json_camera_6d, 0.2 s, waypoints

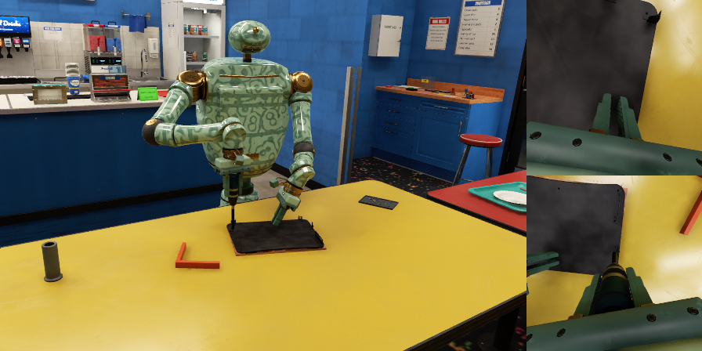R -103 56 1469, -2 96 29, -85 14 -51, 36. L 45 167 1573, -45 88 18, -21 -30 93, 12. Base. Camera 661, 3 -95 -30
{"right": {"position": [-0.103, 0.056, 1.469], "rotation": [0.530, 0.252, -0.810, -0.848, 0.140, -0.511], "gripper": 0.036}, "left": {"position": [0.045, 0.167, 1.573], "rotation": [-0.870, -0.377, -0.318, -0.211, -0.298, 0.931], "gripper": 0.012}, "base": [0.000, 0.000, 0.000]}

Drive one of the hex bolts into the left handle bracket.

{"right": {"position": [-0.103, 0.058, 1.469], "rotation": [0.530, 0.253, -0.810, -0.848, 0.141, -0.511], "gripper": 0.000}, "left": {"position": [0.044, 0.170, 1.574], "rotation": [-0.870, -0.377, -0.318, -0.212, -0.298, 0.931], "gripper": 0.012}, "base": [0.000, 0.000, 0.000]}
